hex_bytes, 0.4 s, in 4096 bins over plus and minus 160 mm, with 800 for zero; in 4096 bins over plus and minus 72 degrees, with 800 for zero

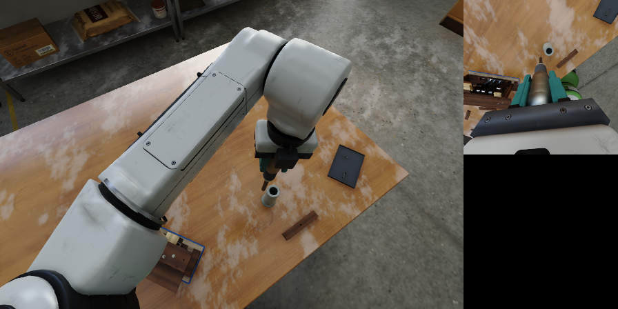R 88 406 193, 0 100 1, 100 0 -2, 34. Base. Head -8 62. Camera 712, 0 88 47, 100 0 0

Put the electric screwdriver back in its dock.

86499A8D67F37FC8B7FF1800800800800800
